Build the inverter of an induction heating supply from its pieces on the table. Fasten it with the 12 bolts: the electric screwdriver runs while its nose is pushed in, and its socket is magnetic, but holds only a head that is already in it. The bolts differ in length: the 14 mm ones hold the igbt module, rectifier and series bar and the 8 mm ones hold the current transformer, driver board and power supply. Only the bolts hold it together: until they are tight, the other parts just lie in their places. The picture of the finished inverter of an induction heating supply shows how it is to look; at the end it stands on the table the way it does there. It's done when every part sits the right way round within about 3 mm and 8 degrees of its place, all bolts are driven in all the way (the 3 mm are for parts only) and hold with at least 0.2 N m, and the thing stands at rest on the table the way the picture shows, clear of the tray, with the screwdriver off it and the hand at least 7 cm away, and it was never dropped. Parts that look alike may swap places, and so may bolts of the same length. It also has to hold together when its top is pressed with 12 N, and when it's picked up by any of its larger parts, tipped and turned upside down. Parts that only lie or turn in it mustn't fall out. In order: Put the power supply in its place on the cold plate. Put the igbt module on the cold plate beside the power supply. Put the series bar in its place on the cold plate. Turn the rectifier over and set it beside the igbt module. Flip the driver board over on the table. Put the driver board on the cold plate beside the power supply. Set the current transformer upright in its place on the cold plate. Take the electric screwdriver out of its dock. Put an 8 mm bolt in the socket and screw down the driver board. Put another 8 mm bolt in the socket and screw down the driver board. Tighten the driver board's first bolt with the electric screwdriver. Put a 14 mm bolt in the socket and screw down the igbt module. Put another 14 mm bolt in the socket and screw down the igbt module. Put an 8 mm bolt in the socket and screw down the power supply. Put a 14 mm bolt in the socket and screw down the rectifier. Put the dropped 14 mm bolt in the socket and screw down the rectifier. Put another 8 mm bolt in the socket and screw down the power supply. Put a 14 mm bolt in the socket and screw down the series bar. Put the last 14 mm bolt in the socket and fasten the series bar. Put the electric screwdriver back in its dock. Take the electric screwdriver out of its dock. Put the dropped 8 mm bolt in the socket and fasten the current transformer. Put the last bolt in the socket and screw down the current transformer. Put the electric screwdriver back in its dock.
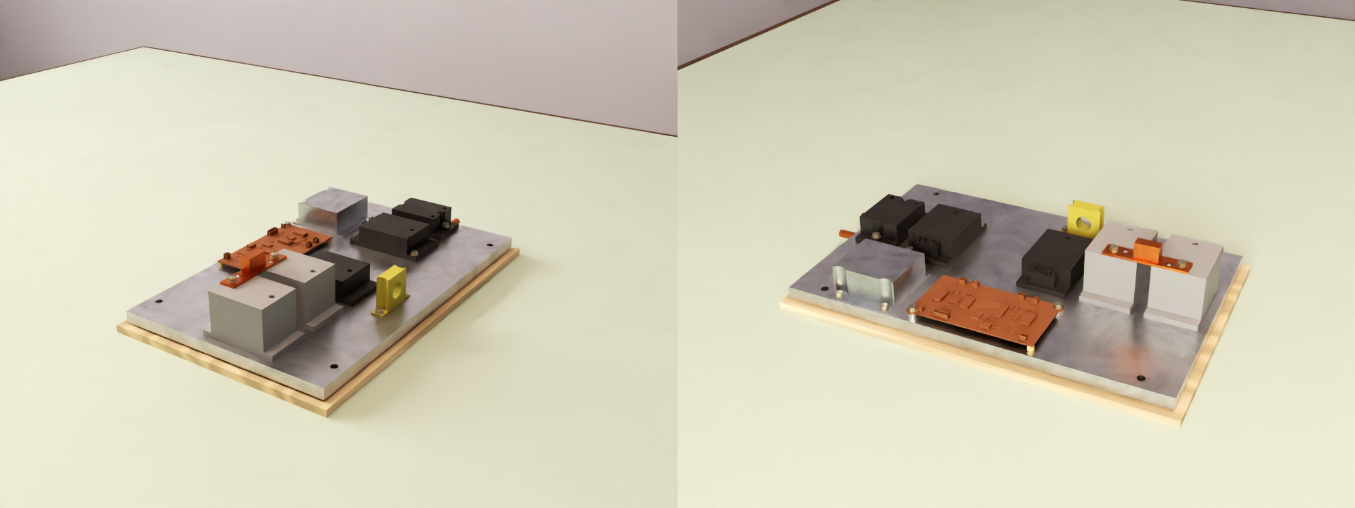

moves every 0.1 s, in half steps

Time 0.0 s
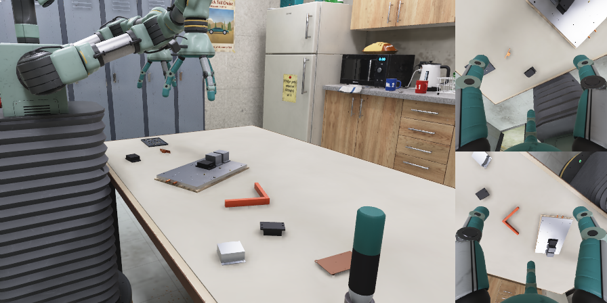C516 R480526476500600499450500586142t500418647i571541647m429541647e445484534 L436531585500600500550500413142t500582647i571459647m429459647e385478633

R497496500 L497498500
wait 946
R497498500
R504498501500500497500
R515496503499500492500
R534496504499500484500
R553496508497500476500
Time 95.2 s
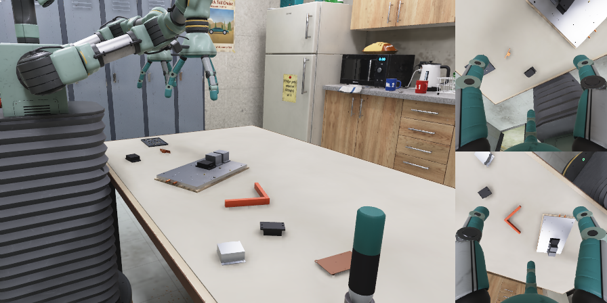C516 R482526476502600499450502586142t500418647i571541647m429541647e446485534 L436531585500600500550500413142t500582647i571459647m429459647e385478633

R575496511496500468500
R593494517494500459500
R608492520494500452500
R617492521494500449500
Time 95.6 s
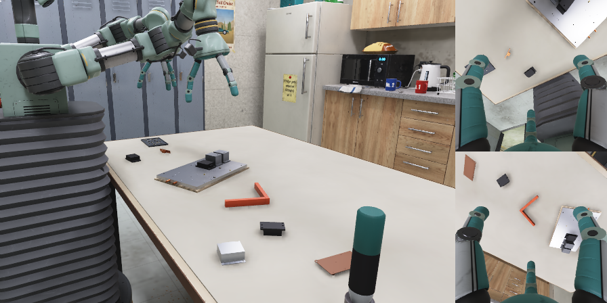C516 R497526478522597496451514586142t500418647i571541647m429541647e448493535 L436531585500600500550500413142t500582647i571459647m429459647e385478633

R624492521494500447500
R627494521494500447500
R628496519493500444500
R627498521493498444500
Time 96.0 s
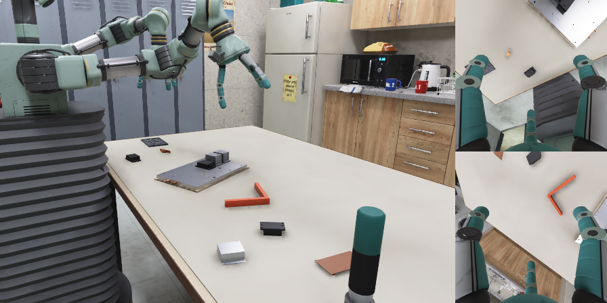C516 R516525481545589493457529586142t500418647i571541647m429541647e453510532 L436531585500600500550500413142t500582647i571459647m429459647e385478633

R625498520493498444500
R624498521495498445500
R627498521495498445500
R627498521495498445500
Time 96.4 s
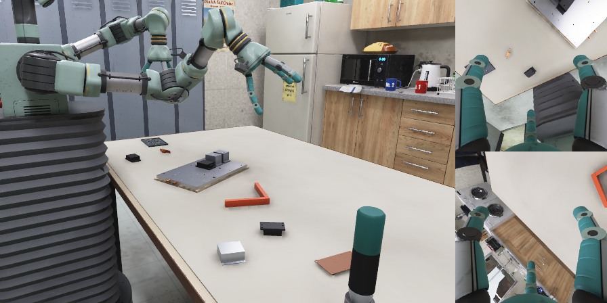C516 R540525484571569490468545584142t500418647i571541647m429541647e456528525 L436531585500600500550500413142t500582647i571459647m429459647e385478633

R628498519494500442500
R627496521494500442500
R627494521494500442500
R627494521494500442500
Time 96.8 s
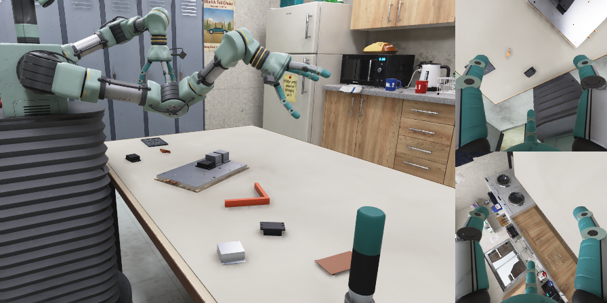C516 R561524487588546488483555582142t500418647i571541647m429541647e456537519 L436531585500600500550500413142t500582647i571459647m429459647e385478633

R625494520496500443500
R621496519496500446500
R606496516496500451500
R590496512495500458500
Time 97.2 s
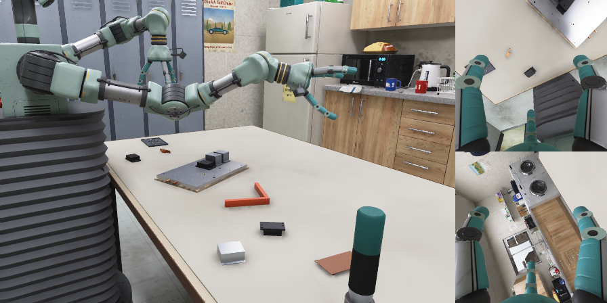C516 R582524490597519487499560580142t500418647i571541647m429541647e459536511 L436531585500600500550500413142t500582647i571459647m429459647e384478633

R566496507496500468500
R545492509497498476500
R521488512
hold
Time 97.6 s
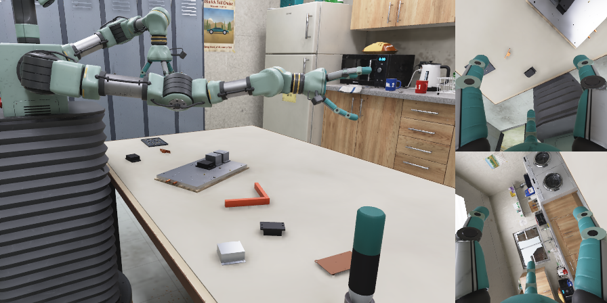C516 R592523491599504487508561579142t500418647i571541647m429541647e463527504 L436531585500600500550500413142t500582647i571459647m429459647e384478633

R495490507
hold
hold
hold
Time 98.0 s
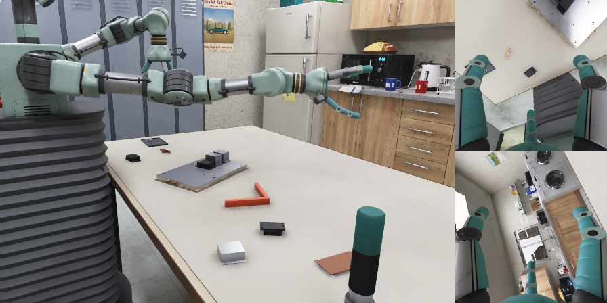C516 R593523492599503487508561579142t500418647i571541647m429541647e463525503 L436531585500600500550500413142t500582647i571459647m429459647e384478633

hold
hold
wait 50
R490494498496500499500
R490492498491500499500
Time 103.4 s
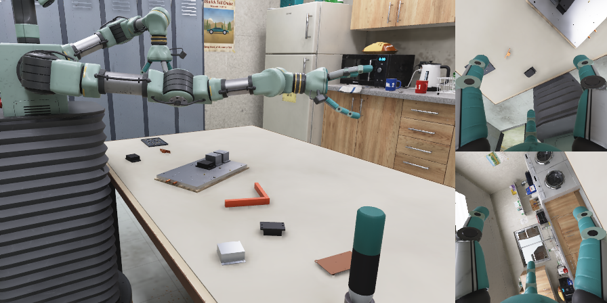C516 R593523492599503487508561579142t500418647i571541647m429541647e463525503 L436531585500600500550500413142t500582647i571459647m429459647e384478633

R489490495483500500500
R489486495474502502500
R489484492464502502500
R489480492457502502500
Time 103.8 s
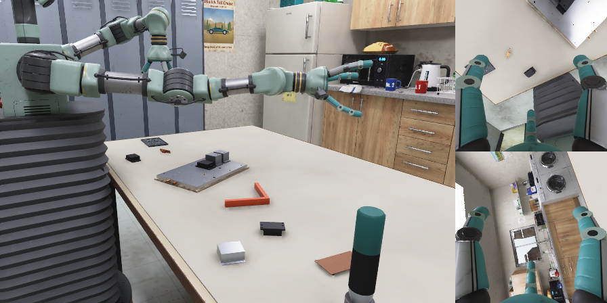C516 R593521492599502486508572568142t500418647i571541647m429541647e463525502 L436531585500600500550500413142t500582647i571459647m429459647e384478633

R488478489449504503500
R488474489441504505500
R488472486432506503500
R488468486423506505500
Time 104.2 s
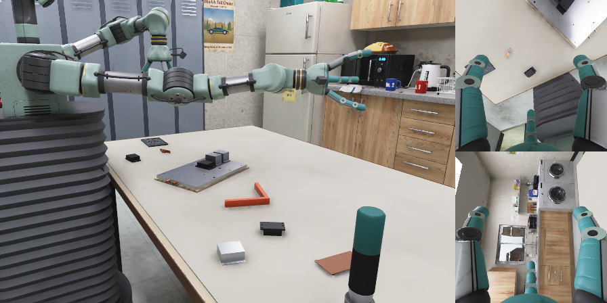C516 R593518490599499484508591541142t500418647i571541647m429541647e464524501 L436531585500600500550500413142t500582647i571459647m429459647e384478633

R488466486416508505500
R486462488411510506500
R486458488403512505500
R485456490399512505500
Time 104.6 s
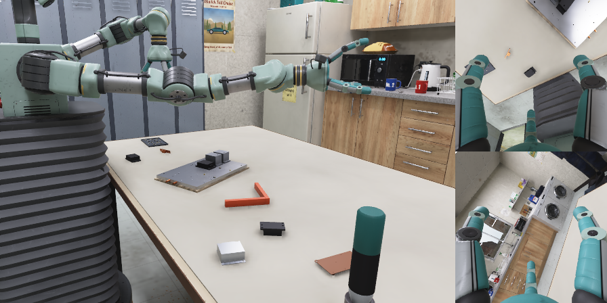C516 R593513488598493480505600492142t500418647i571541647m429541647e464524499 L436531585500600500550500413142t500582647i571459647m429459647e384478633

R484454491392514505500
R483452496387516504500
R483450503380518504500
R483450507376520503500
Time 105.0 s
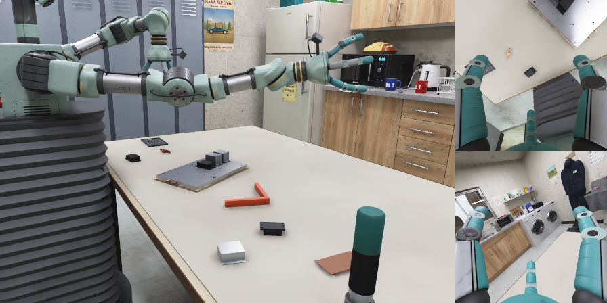C516 R592505487596482479500576435142t500418647i571541647m429541647e464523497 L436531585500600500550500413142t500582647i571459647m429459647e384478633

R481450513372522501500
R481454521370522501500
R482456529366522499500
R482462536365524498500e501500491
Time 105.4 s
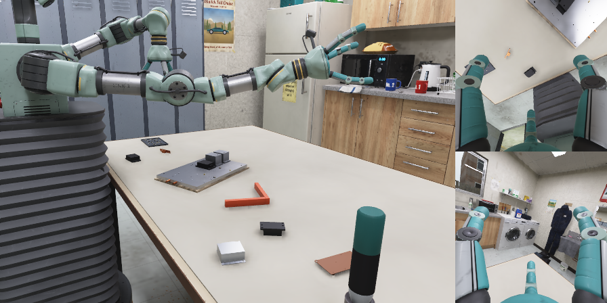C516 R591498491594470485489513402142t500418647i571541647m429541647e464524494 L436531585500600500550500413142t500582647i571459647m429459647e384478633

R482470543363524497500
R482480551363524494500
R483490559358524493500
R485502560359522492500
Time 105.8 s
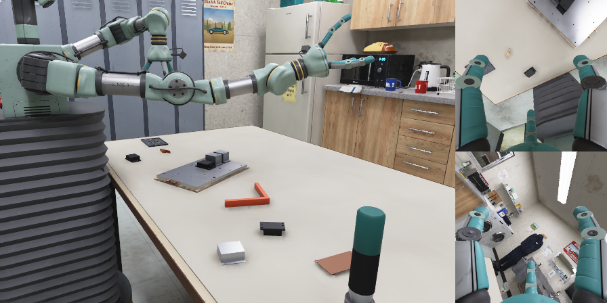C516 R590496499592461500476443422142t500418647i571541647m429541647e465524493 L436531585500600500550500413142t500582647i571459647m429459647e384478633

R485514560360522490500
R486526558363520490500
R487542557364518488500
R488554552367516487500
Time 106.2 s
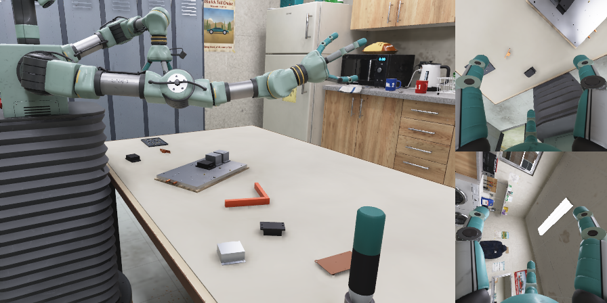C516 R589500508591462517466409476142t500418647i571541647m429541647e465524490 L436531585500600500550500413142t500582647i571459647m429459647e384478633

R488564545370514487500
R486572537373512489500e500512490
R488580528378510490500e499512492
R489588519378508490500
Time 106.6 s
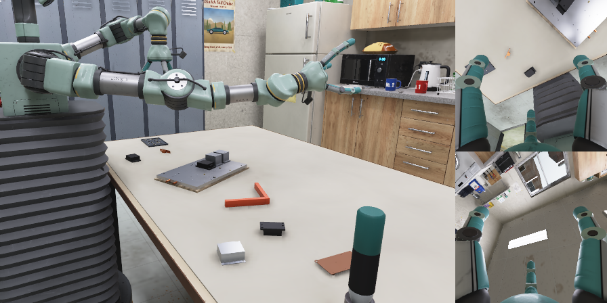C516 R589510515590472533460417538142t500418647i571541647m429541647e465525488 L436530585500600500550500413142t500582647i571459647m429459647e385478633

R489602509376508489500
R490598500383504489500
R489588492394502491500e499510487
R488582486403500493500
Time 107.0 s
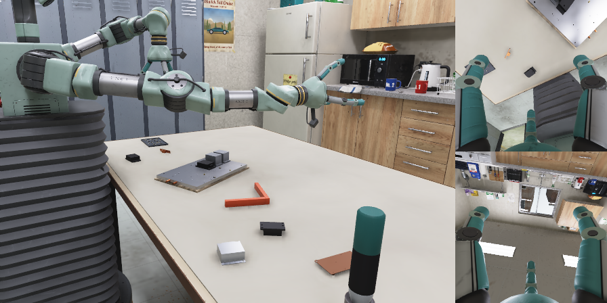C516 R589528515590494542458466585142t500418647i571541647m429541647e465526486 L436531585500600500550500413142t500582647i571459647m429459647e385478633

R488578479411500494500
R487570474419500494500
R488562472425500496500
R486556471433500497500
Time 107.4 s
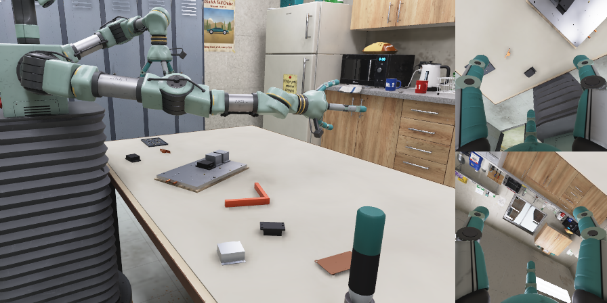C516 R589540512591509542458504591142t500418647i571541647m429541647e464527484 L436531585500600500550500413142t500582647i571459647m429459647e384478633

R486548471441498497500
R487540474451498497500
R486532478460498498500
R488524482468498500500
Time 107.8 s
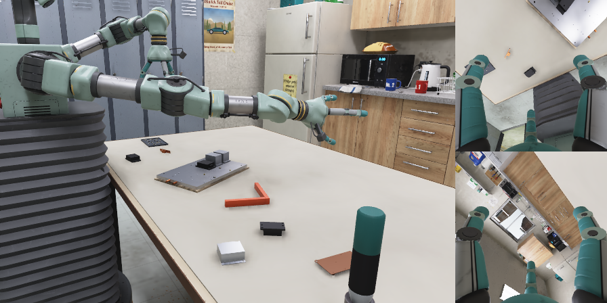C516 R588548507590520538457533584142t500418647i571541647m429541647e464528482 L436531585500600500550500413142t500582647i571459647m429459647e384478633

R488516486477500498500
R489508492486500500500
hold
hold
